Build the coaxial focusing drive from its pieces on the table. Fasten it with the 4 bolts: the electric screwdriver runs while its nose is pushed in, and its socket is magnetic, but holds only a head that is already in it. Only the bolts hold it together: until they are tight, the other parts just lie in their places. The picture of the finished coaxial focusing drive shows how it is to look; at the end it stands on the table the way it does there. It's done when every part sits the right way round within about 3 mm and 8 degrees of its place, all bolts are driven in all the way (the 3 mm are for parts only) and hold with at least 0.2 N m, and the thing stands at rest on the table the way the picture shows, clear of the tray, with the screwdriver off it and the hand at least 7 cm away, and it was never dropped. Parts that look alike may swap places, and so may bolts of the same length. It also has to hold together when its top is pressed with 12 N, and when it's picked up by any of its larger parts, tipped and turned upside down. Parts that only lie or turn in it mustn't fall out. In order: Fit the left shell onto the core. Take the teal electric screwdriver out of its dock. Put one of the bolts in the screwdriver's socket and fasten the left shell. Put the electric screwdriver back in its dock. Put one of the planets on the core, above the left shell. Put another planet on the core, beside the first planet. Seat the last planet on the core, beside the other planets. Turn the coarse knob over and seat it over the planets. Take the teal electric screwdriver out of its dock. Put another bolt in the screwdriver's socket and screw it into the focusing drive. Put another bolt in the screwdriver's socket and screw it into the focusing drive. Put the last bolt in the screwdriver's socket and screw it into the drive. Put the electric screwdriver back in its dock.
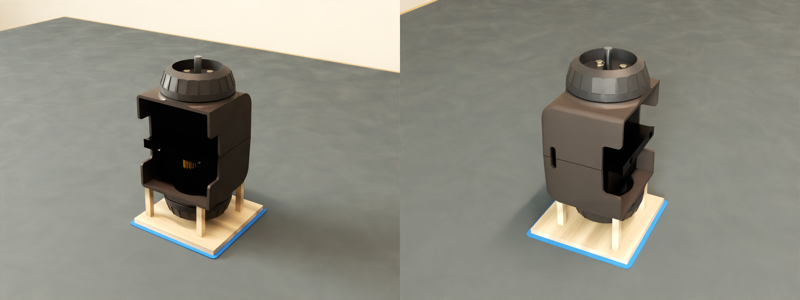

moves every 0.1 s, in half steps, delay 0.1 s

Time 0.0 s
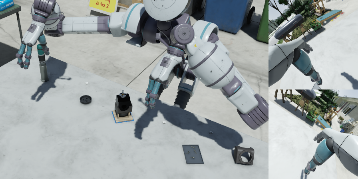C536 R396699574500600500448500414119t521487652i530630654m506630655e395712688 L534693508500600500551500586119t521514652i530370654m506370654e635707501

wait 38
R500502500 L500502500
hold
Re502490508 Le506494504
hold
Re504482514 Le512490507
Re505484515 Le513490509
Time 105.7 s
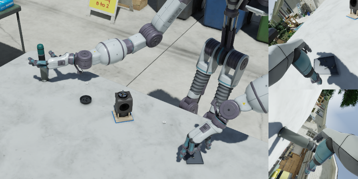C536 R382740644419500558442493419119t521486652i534629654m509630654e538724694 L581762496500600500591500542084t521513652i522372653m508445593e696638506

R471500522 L498452501t501487501i500508501
R462498531 L496424502500502500500t500488500i500509500
R460500532 L496410502t500490500i500510500
R459502530 L499402498500502500500t500490500i500510500e531452505
R462502527 L502400499500502500500t500491497i500510500
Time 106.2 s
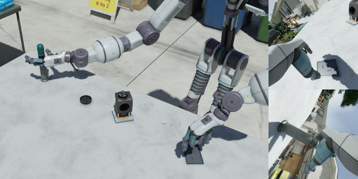C536 R375739650419500558442493419119t521486652i534629654m509630654e532720695 L580748496500600500591500541061t521496653i521385654m508445593e701632507

R473500517 L503396501t501490491i500510497
L500392504501502497500t502489484i501510491
L498392505501504497500t502492486i502510486e529464511
L495394504t502494489i503509484
L494410505500508500500t500493495i502508490
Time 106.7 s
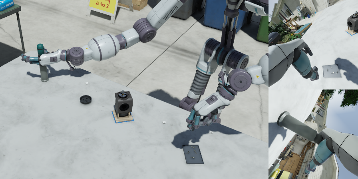C536 R370740653419500558442493419119t521486652i534629654m509630654e528717696 L581722497500600499592500539034t524479638i523403645m508445593e711623509

R501502502502500499500 L494434505502516499500t500491498i502509496
L495464504502526499500t500490499i501510499
L498482501500534500500t500494500i501511500
L500498500500540500500t500496500i500505500e494490496
L499500498502540499500t500496500i501505500
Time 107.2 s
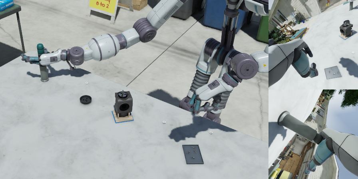C536 R370740653419500558442494419119t521486652i534629654m509630654e528717696 L580708498500600499597500523015t524467633i526418635m508445593e714619511

L497500499502540499500t500493500i500504500
L497496499500538500500t501501499i501505499m500500499
L500498500500540500500t501495497i502510496m500500496
L501504502502540499500t501489494i503515493
R500502500 L500500500502540499500t501486494i502513494m500500496
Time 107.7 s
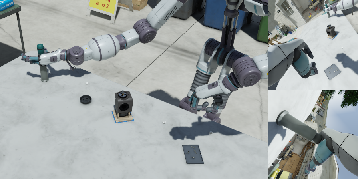C536 R370739653419500558442494419119t521486652i534629654m509630654e528718696 L580708499500600499599499488006t525462633i527427634m508445591e711618509

L498500501500540500500t499501503i498492504m500500503
L498502501500540500500t499506504m500501504e472500491
L499502498500540500500t499506504
L499500498502540499500m500500502
L500504500502538499500
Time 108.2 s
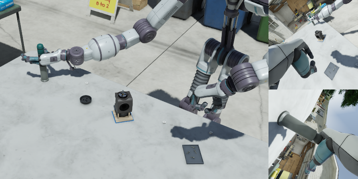C536 R370739653419500558442494419119t521486652i534629654m509630654e528718696 L579707499500600499589500454002t524458633i527425635m508446592e705619508

L500510500502538499500
L498518501500540500500
L498538501499540498500e450510488
L497556504499540498500
L499566503499538498500
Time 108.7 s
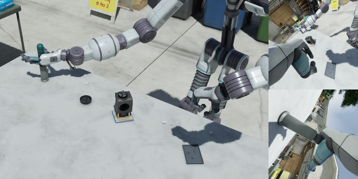C536 R370740653419500558442494419119t521486652i534629654m509630654e528718696 L579711499499600500568500426004t524459634i526424635m508446593e696622505

L501570502499538498500
L500568500500540500500e441524492
L500568500500540500500
L500566500499540498500
L501566502499538498500
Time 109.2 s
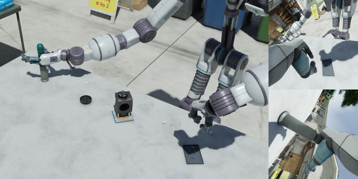C536 R370739653419500558442494419119t521486652i534629654m509630654e528717696 L579728499499600500538500408004t524459634i526424635m508446593e682628503

L497566504499540498500e438528500
L496566502499540498500
L494566501499540498500
L496568502499538498500e436534505
L498568501498538501500
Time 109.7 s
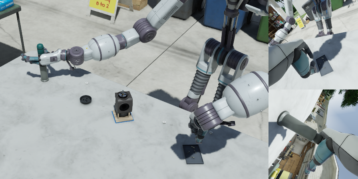C536 R370740653419500558442494419119t521486652i534629654m509630654e528717696 L579745499500600501504501400004t524459634i526424635m508446593e666637503

L500564500498538501500
L501566502497532499500e448532511
L497566504497524499500
L498556501499514498500
L500542500
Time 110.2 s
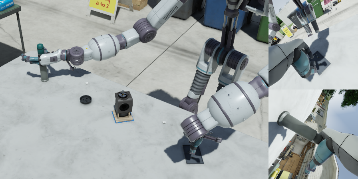C536 R370739653419500558442494419119t521486652i534629654m509630654e528717696 L579762500500600500475500403004t524459634i526424635m508446593e653646506

L499522498498500501500
hold
hold
hold
hold
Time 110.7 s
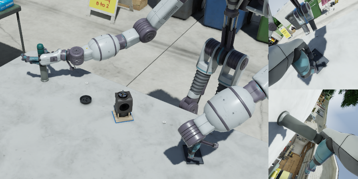C536 R370739653419500558442494419119t521486652i534629654m509630654e528717696 L578768500500600500473500404004t524459634i526424635m508446593e650650507

hold
hold
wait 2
Rt503509503i499481504m500492500
Rt512530505i497441493m499461494
Rt519562495i496422459m498426462
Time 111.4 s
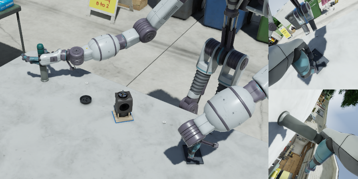C536 R370740653419500558442494419108t523491654i533617657m509624654e528717696 L578768500500600500473500404004t524459634i526424635m508446593e650650507

Rt519578476i497448428m499433435
Rt512555476i499485440m500466438
Rt506526483i500502471m501493466
Rt502512490i500504487m500500491
Ri501504487m500500493
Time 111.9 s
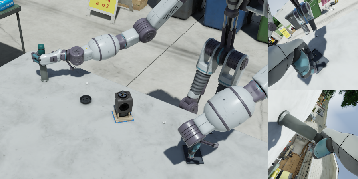C536 R370740654419500558442494419000t546569635i529549590m508548589e528717696 L578768500500600500473500404004t524459634i526424635m508446593e650650507

Rt500508494i501506488m500500492
Rt501504497i501507487m500501491
Rt500504497i501507486m500501489
Rt500504497i501508486m500502490
Ri501508485m500502489
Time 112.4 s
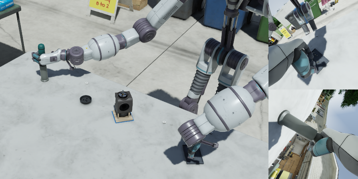C536 R370740654419500558442494419000t547573630i530548588m507547587e528717697 L578768500500600500473500404004t524459634i526424635m508446593e650650507

Ri501509484m500503488
Rm500503487
Rm500504487
Ri500509484m500505487
Rm500506487
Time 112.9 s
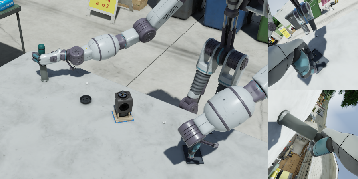C536 R369740654419500558442494419000t547574630i530548587m507546586e528717697 L578768500500600500473500404004t524459634i526424635m508446593e650650507

Ri500509483
Rm501507487 L502500499
Ri501509483
hold
Ri501509483m500507486 L500500500
hold
